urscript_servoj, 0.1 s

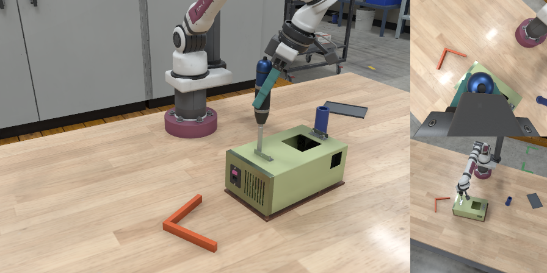R joints -2 41 59 -57 122 100, 424 -48 250, -33 -26 -91, -64 77 1, 34. Camera 1120 -579 583, -78 44 -44, 49 87 0
servoj([-0.0326, 0.7242, 1.0381, -0.9997, 2.1338, 1.7437])
rq_move(147)

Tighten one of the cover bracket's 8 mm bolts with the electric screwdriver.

servoj([-0.0331, 0.7254, 1.0483, -0.9907, 2.1172, 1.7571])
rq_move(254)
